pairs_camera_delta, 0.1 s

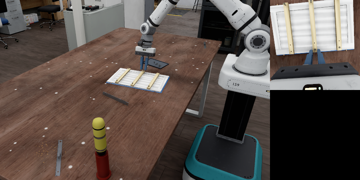R 51 -133 1347, -10 96 27, -93 -18 31, 15. Base. Camera 603, 0 -86 -51

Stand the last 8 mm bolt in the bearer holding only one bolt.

position x=+1 y=-12 z=-6 rotation rx=+0.0 ry=+0.0 rz=-0.1
